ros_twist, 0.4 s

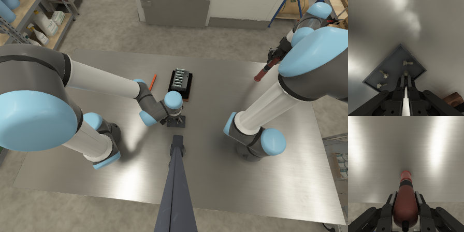R 559 -523 176, 0 1 -100, 0 100 1, 36. L 204 33 30, 11 0 -99, 67 74 7, 4. Camera -104 6 838, 36 4 -93, 10 -100 0

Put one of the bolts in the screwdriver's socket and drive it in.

right_twist: {linear: {x: 0.000, y: 0.000, z: 0.030}, angular: {x: 0.00, y: 0.00, z: 0.00}}
right_gripper: {position: 0.027}
left_twist: {linear: {x: -0.001, y: 0.004, z: 0.029}, angular: {x: 0.00, y: 0.00, z: 0.00}}
left_gripper: {position: 0.000}
